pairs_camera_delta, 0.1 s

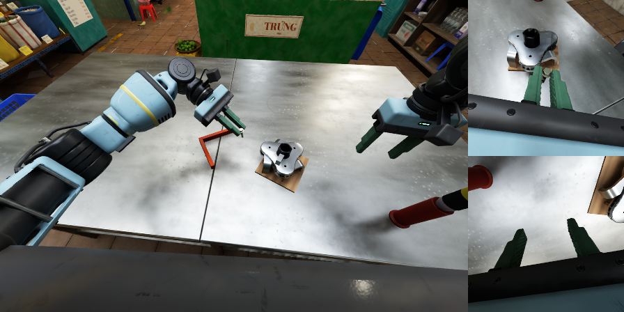R 343 -14 388, 0 58 82, -97 -19 14, 62. L 14 -78 472, 74 65 14, -60 74 -30, 13. Base. Camera 461, 0 -58 -82

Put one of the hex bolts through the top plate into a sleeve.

R: position x=+0 y=+0 z=+0 | L: position x=+39 y=+6 z=-1 rotation rx=-7.0 ry=-3.4 rz=-1.3 grip=-13 | base forward=+0 left=+0 turn_left=+0.0
